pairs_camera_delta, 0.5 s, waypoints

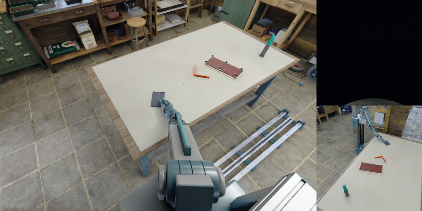R 25 -39 1134, -33 -49 80, -94 28 -22, 10. Base. Camera 902, 0 -61 -79

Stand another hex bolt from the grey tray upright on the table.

position x=-6 y=+2 z=-1 grip=+1 | base forward=+0 left=+0 turn_left=+0.0
